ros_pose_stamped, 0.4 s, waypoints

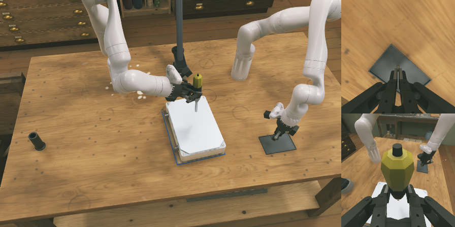R 406 -13 297, -25 81 -53, 96 30 -1, 32. L 515 357 51, -7 -7 -99, -70 72 0, 2. Camera 1148 -214 1131, -61 9 -79, 14 99 0
right_pose: {position: {x: 0.4057, y: -0.0130, z: 0.2971}, orientation: {x: -0.521, y: -0.704, z: -0.284, w: 0.390}}
right_gripper: {position: 0.0323}
left_pose: {position: {x: 0.5150, y: 0.3567, z: 0.0505}, orientation: {x: 0.376, y: -0.925, z: 0.020, w: 0.046}}
left_gripper: {position: 0.0022}

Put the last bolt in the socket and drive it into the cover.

right_pose: {position: {x: 0.4183, y: 0.1124, z: 0.2374}, orientation: {x: -0.547, y: -0.628, z: -0.371, w: 0.411}}
right_gripper: {position: 0.0001}
left_pose: {position: {x: 0.4801, y: 0.3102, z: 0.0537}, orientation: {x: 0.489, y: -0.842, z: 0.115, w: 0.195}}
left_gripper: {position: 0.0003}
